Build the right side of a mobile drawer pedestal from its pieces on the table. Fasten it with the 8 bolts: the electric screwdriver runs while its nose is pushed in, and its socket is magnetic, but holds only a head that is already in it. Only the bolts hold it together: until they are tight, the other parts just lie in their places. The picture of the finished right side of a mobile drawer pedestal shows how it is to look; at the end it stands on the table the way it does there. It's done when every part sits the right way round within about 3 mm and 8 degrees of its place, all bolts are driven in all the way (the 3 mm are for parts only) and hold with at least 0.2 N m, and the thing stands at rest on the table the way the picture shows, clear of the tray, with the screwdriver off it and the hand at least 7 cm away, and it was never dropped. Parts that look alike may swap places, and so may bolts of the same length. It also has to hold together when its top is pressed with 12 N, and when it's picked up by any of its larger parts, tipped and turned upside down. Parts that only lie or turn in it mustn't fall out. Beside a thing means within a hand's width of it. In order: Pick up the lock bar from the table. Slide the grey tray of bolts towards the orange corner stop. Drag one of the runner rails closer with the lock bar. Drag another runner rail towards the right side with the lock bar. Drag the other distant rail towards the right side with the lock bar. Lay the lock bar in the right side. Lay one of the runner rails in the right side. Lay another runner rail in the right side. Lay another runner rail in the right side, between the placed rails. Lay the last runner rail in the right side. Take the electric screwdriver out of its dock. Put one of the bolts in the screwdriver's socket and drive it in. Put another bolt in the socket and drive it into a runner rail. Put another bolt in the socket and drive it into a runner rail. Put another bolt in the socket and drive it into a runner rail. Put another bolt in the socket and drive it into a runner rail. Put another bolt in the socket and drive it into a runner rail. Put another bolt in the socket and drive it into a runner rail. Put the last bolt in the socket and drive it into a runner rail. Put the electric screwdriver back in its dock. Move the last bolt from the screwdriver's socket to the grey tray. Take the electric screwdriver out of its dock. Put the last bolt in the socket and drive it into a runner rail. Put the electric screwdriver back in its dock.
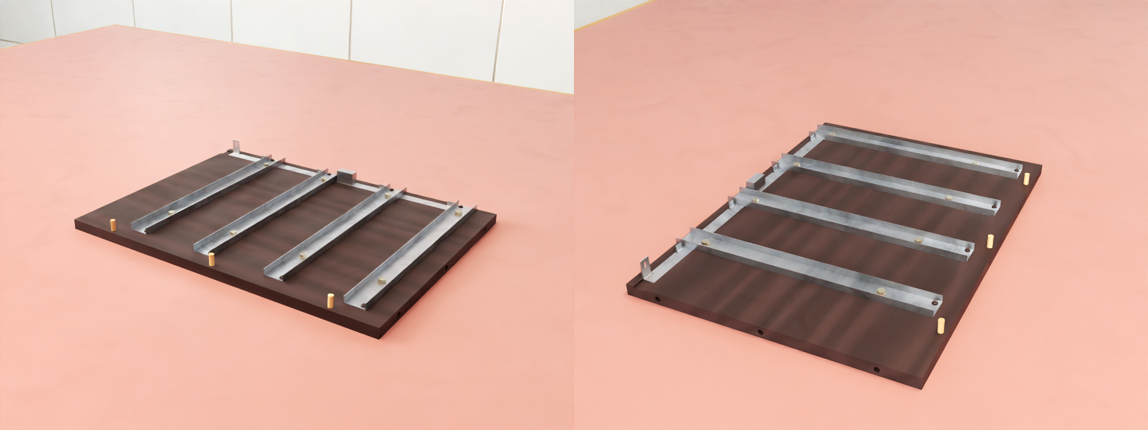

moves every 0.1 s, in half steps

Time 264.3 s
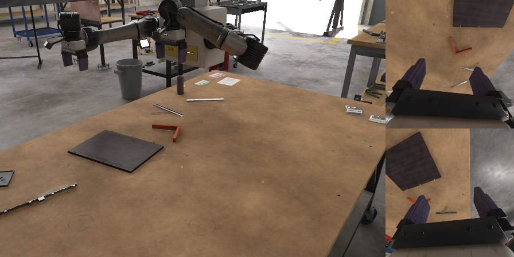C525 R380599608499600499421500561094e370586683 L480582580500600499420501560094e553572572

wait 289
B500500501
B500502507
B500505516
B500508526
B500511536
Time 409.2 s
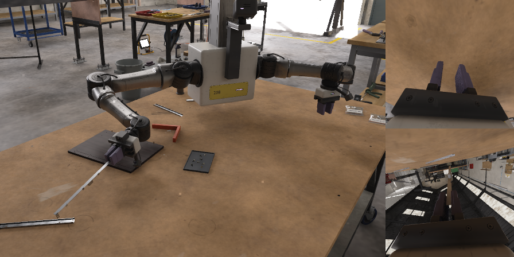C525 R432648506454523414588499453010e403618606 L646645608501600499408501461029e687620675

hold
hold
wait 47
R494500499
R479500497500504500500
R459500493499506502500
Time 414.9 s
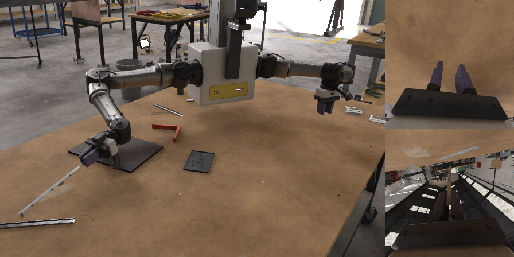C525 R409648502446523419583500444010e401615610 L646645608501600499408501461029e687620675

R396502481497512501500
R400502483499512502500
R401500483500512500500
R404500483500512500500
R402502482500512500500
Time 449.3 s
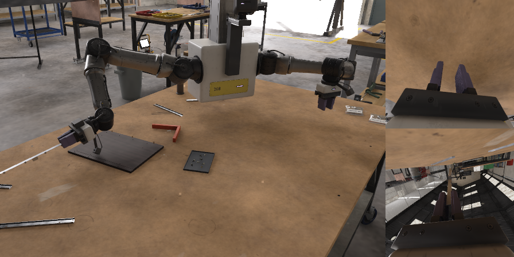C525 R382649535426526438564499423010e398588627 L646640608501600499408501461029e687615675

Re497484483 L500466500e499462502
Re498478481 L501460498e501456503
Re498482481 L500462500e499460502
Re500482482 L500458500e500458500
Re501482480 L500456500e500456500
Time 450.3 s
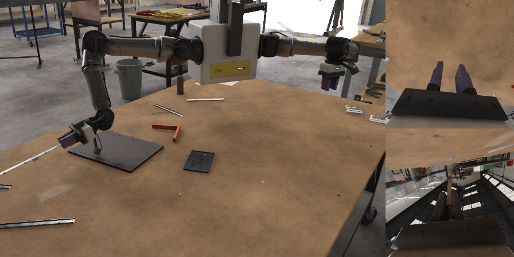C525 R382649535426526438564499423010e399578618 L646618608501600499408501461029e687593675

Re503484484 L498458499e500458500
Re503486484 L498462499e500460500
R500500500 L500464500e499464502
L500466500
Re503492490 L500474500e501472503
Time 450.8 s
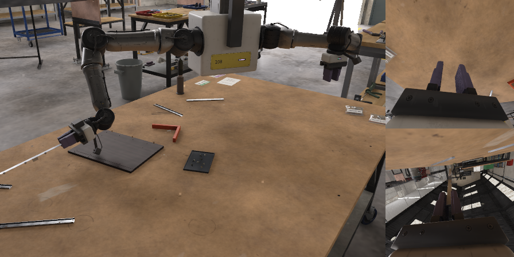C525 R382650535426526438564499423010e399575614 L646607608501600499408501461029e687583675

L500478500
R500494500 L502478501e501476503
L500486500
L500488500
hold
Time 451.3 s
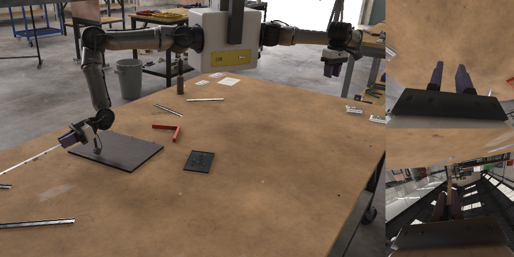C525 R382649535426526438564499423010e400574613 L646603608501600499408501461029e687579675

hold
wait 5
R504500497 B500500499
R505500494 B500500498
R509500491500498500500 B500500496
R511500487 B500500494
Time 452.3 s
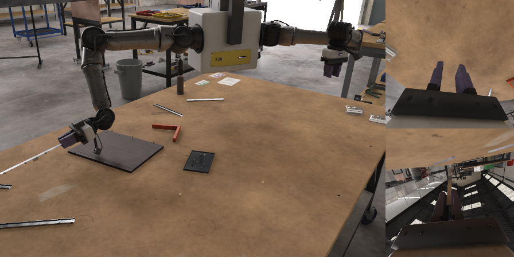C525 R382649535426526438564499423010e399574614 L646603608501600499408501462029e687578674

R515500483500496500500 B500500493
R519500480 B500500491
R523498476500496500500 B500500490
R526498473499494502500 B500500488
R528498469499494502500 B500500486
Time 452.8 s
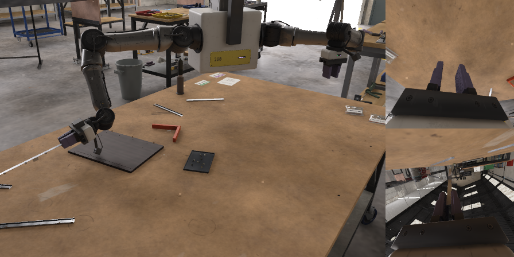C525 R382649535426526438564500423010e398577616 L643603604501600499406501465029e687578669

R531500468500494500500 B500500485
R534500466500492500500 B500500484
R538500463500492500500 B500500482
R540500459500492500500 B500500481
R541500456500492500500 B500500480
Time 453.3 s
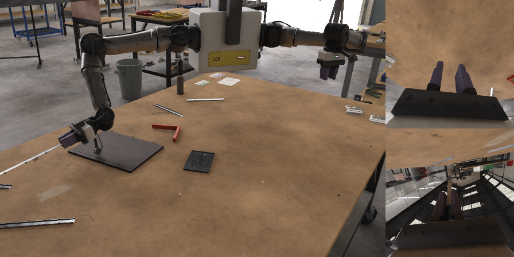C525 R382649535426526438564500423010e396582621 L638603598501600499404501471029e686578660

R545500453498492499500 B500500479
R545500453498492499500 B500500478
R548500452500490500500 B500500477
R551498449499490502500 B500500477
R551498449499490502500 B500500476
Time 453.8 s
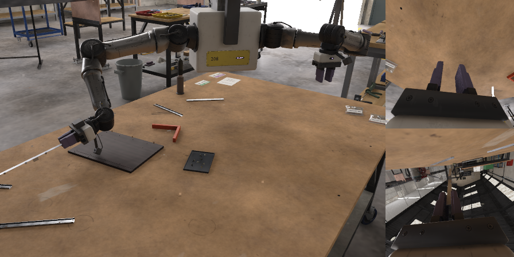C525 R382649535426526438564499423010e394590627 L632603591501600499403501478029e684578648

R552500447500490500500 B500500475
R553500446500488500500 B500500475
R553500446500488500500 B500500475
R553500446500490500500 B500500474
R554498444500490500500 B500500474
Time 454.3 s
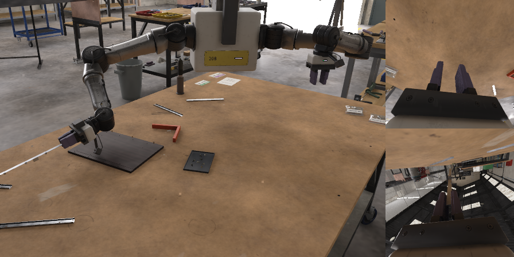C525 R383649535426526438565500424010e394598632 L624603582501600499401501486029e680578635

R556500445500490500500 B500500474
R553500446499490502500 B500500475
R552500447499490502500e521518461 B500500475
R552500447498490499500 B500500475
R552498447498490499500 B500500475
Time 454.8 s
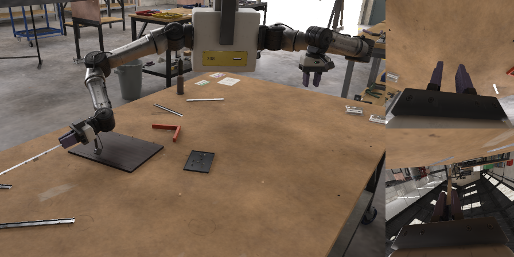C525 R383649534426526438564499423010e395604635 L613603574501600499400501497029e675579622

R551500449500490500500 B500500476
R549500450500490500500 B500500477
R548500452500490500500 B500500478
R544498455500490500500 B500500479
R543500456500492500500 B500500479
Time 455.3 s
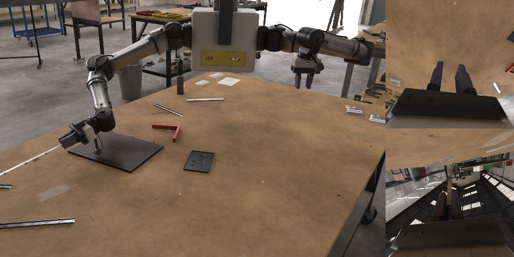C525 R383649534426526438564499424010e397608637 L604603568501600499400501505029e670579611

R540500459500492500500 B500500480
R539500461499492502500 B500500482
R535500464499492502500 B500500483
R534500467500494500500 B500500484
R530498470500496500500 B500500485
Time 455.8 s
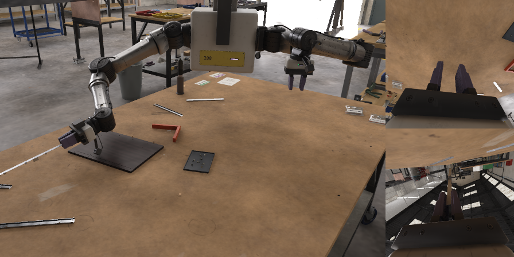C525 R383649534426526438564500423010e399611639 L597603564501600499401501511029e665579602

R527498471500494500500 B500500487
R523500476 B500500489
R521502479500496500500 B500500490
R518500482 B500500492
R513500486500496500500 B500500493
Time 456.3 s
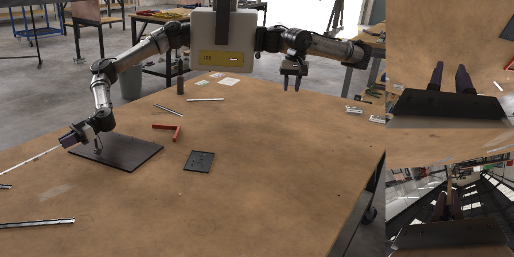C525 R383649534426526438564500423010e401613640 L592603562501600499401501515029e662579597

R510498489 B500500495
R505500494 B500500497
R504500497
hold
hold
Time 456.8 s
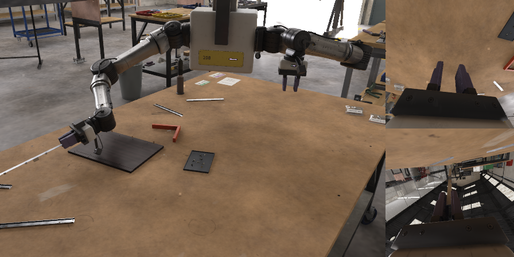C525 R383649534426526438564500423010e401613640 L591603561500600499401501516029e661579596

hold
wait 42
R487500500
R469500500
R439496502500498500500
R415494501501498498500
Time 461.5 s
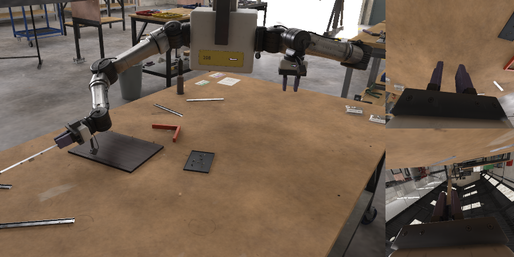C525 R377649534426526438565500424010e400612641 L591603561501600499401501516029e661579596

R402494501501498498500
R402494500501498498500
R409494500501498498500
R420498501501498498500
R445512500
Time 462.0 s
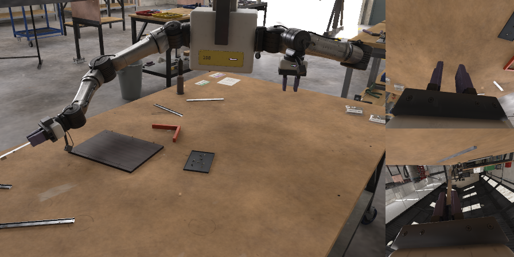C525 R352647534428528437566499425010e399609640 L591603561500600499401501516029e661579596

R474530499
R496536498
R503530499
R500518509
R500512522500502500500
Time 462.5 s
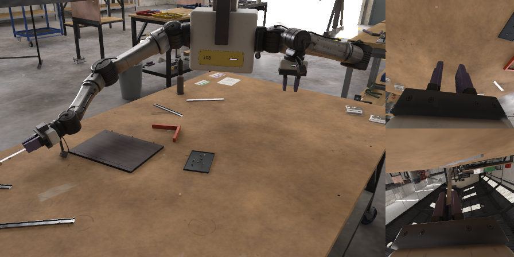C525 R349654535428528436566499425010e402612638 L591603561501600499401501516029e661579596

R506506538500504500500
R510502547500504500500
R513500551500504500500
R514502549
R517502548500504500500
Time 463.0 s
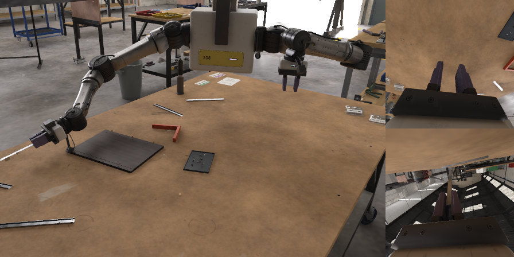C525 R352655546426528439564499423010e396611650 L591603561500600499401501516029e661579596

R519502547
R524504547
R528502547500502500500
R529502545
R532500544500502500500
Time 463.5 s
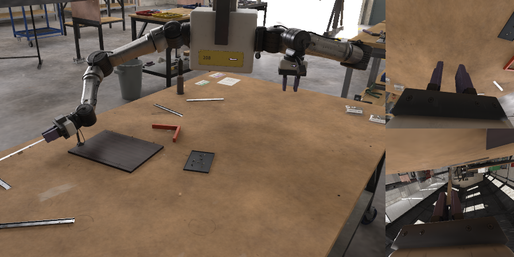C525 R359655559425528440562499422010e391609661 L591603561500600499401501516029e661579596

R533500542e489482528
R536502540
R538500536
R539500534
R542500532
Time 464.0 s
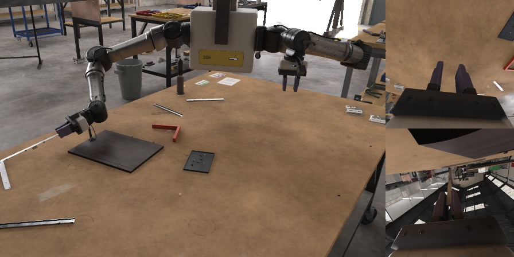C525 R368655569425528441562499421010e389605668 L591603561500600499401501516029e661578596

R542500529
R545502526500498500500
R546502524500496500500
R547502523
R545500522500496500500
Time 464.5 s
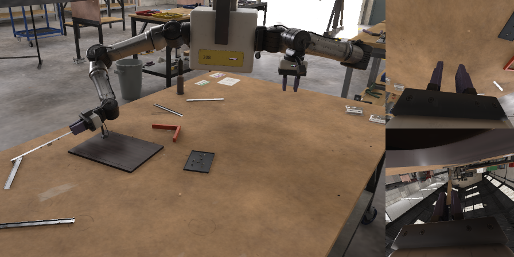C525 R379656575426528439563499422010e388604671 L591603561500600499401501516029e661578596

R528488511
R508474502
R497464496
R498464499
R500476500
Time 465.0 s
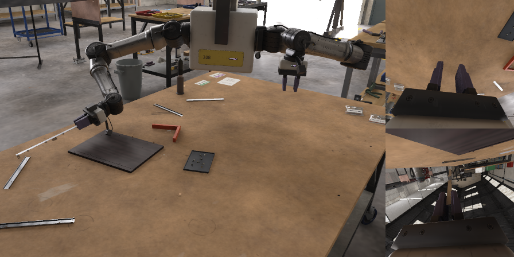C525 R383649577427528438564499423010e387601673 L591603561500600499401501516029e661578596

hold
hold
hold
hold
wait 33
R499498497
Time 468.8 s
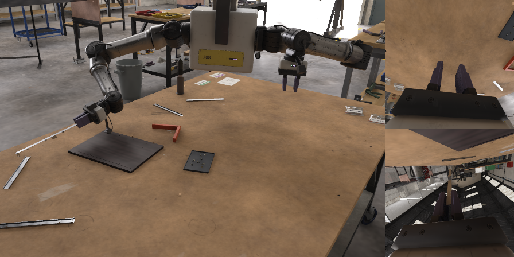C525 R383648577427528438564499423010e387601674 L591603561500600499401501516029e661578596

R494498484
R491500464500498500500
R487500434500494500500
R485498413500492500500
R484496404501490498500
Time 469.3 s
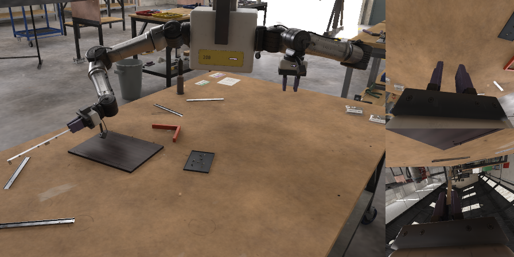C525 R380648563429529436567499426010e389605667 L591603561501600499401501516029e661578596

R486498409503490499500
R489508430502492501500e515514450
R495520455500496500500
R498526481
R502528496
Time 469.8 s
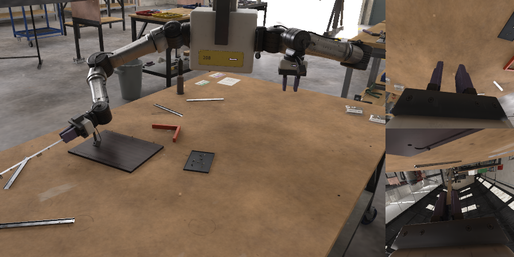C525 R378652549432530433570500429010e393609655 L591603561500600499401501516029e661579596

R503524504500498500500
R509518504
R525510508500496500500
R543506512500494500500
R550504515
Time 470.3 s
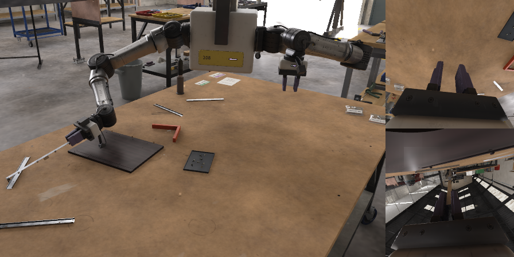C525 R385655551434530431573500431010e394611656 L591603561500600499401501516029e661579596

R552504516501494498500
R551502518501494498500
R548500521500494500500
R545498526500496500500
R545500531500496500500
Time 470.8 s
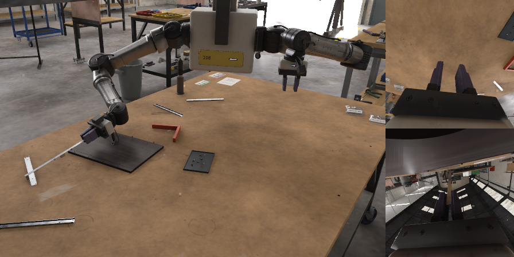C525 R397656557438530428575499434010e393612659 L591603561500600499401501516029e661579596

R544500532500496500500
R542500532
R540500533500498500500
R536500535500498500500
R534502541500498500500
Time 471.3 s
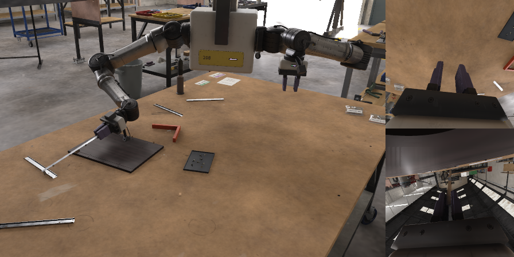C525 R408656566439530427577499436010e393612663 L591603561500600499401501516029e661579596

R532502544
R530500543
R530500543
R526500543
R523498540
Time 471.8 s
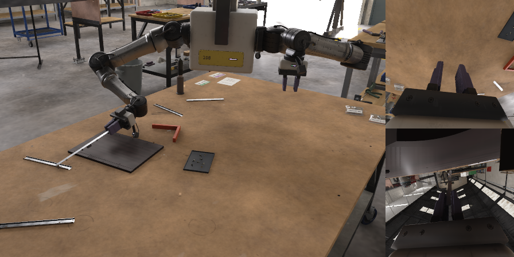C525 R416656578440530426577499436010e392612667 L591603561500600499401501516029e661579596

R513484524
R504472506
R498464495
R497466496
R498476499
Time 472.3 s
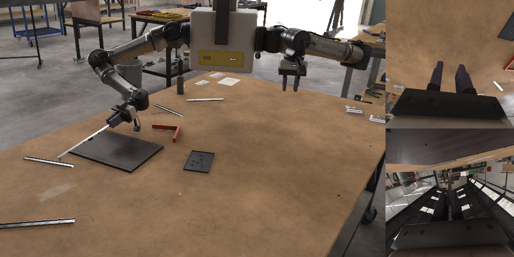C525 R416649579440530426577499436010e390609669 L591603561500600499401501516029e661579596

hold
hold
hold
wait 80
R501498494
R496496480e501498485
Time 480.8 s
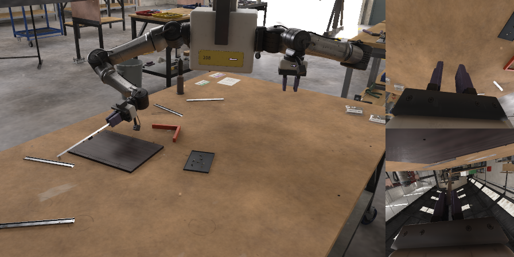C525 R416648579440530426577499436010e390609669 L591603561500600499401501516029e661579596

R493492459499498502500
R487486434499496502500
R485484417500494500500
R485490406501494498500
R485496402500494500500
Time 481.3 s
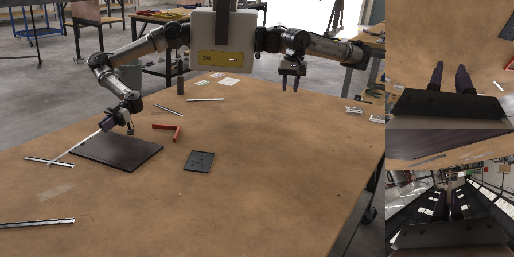C525 R413646562442530425579500439010e392611660 L591603561501600499401501516029e661579596

R485498397500494500500
R485500397500492500500
R485500397500492500500
R484498399500494500500
R483498401500494500500e532500433
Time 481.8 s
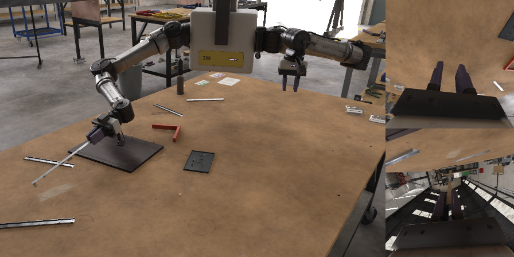C525 R409645533447531421583500444010e400614644 L591603561501600499401501516029e661579596

R483498403500494500500
R482500400500494500500
R483502398500494500500
R483506401500494500500
R486510409500494500500
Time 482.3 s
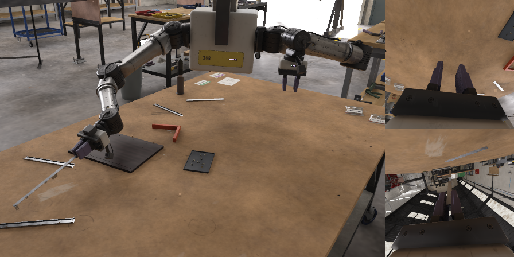C525 R404646507451531419586500448010e411614625 L591603561501600499401501516029e661579596

R487516421500494500500
R491524440
R496532467500498500500
R500536491
R499532502
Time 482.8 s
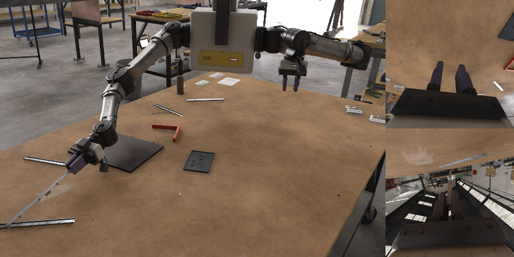C525 R402653496453531417587500450010e425615613 L591603561501600499401501516029e661579596

R500522509
R499512520
R497504534500502500500
R495502547500504500500
R499502553
